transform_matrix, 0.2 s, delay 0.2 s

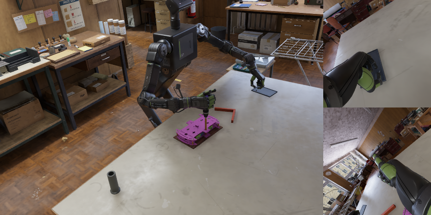R 510 -318 1016, 25 97 2, 96 -25 8, 0, tips 66 95 80, 22 42 73, 5 40 73, -12 38 72, -28 41 73. L 505 261 779, -1 -21 -98, -100 4 0, 4, tips 18 -33 106, 18 -61 107, 7 -43 74, -10 -40 66, -21 -39 60. Base. Camera 1198 -1470 1759, -59 62 -52, 76 64 -9
right matrix: -0.080 0.964 0.253 0.510 -0.004 -0.254 0.967 -0.318 0.997 0.076 0.024 1.016; gripper: 0.000; thumb: 0.066 0.095 0.080; index: 0.022 0.042 0.073; middle: 0.005 0.040 0.073; ring: -0.012 0.038 0.072; little: -0.028 0.041 0.073
left matrix: -0.043 -0.999 -0.011 0.505 -0.977 0.045 -0.210 0.261 0.210 0.002 -0.978 0.779; gripper: 0.004; thumb: 0.018 -0.033 0.106; index: 0.018 -0.061 0.107; middle: 0.007 -0.043 0.074; ring: -0.010 -0.040 0.066; little: -0.021 -0.039 0.060
base: 0.000 0.000 0.000

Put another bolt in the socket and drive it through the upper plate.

right matrix: -0.079 0.964 0.255 0.510 -0.014 -0.257 0.966 -0.318 0.997 0.073 0.033 1.011; thumb: 0.065 0.096 0.079; index: 0.022 0.043 0.069; middle: 0.005 0.042 0.068; ring: -0.012 0.039 0.068; little: -0.028 0.041 0.071
left matrix: -0.046 -0.999 -0.011 0.504 -0.977 0.047 -0.208 0.261 0.208 0.001 -0.978 0.771
